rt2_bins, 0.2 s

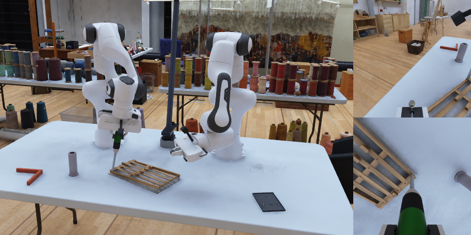R 450 -138 206, -3 -19 -98, 39 -91 17, 32. L 536 149 188, 50 -85 -19, -86 -51 1, 2. Camera 1976 465 808, -93 -20 -30, -21 98 2

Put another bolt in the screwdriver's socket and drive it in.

0 131 145 124 106 132 129 254 128 128 128 128 128 128 255
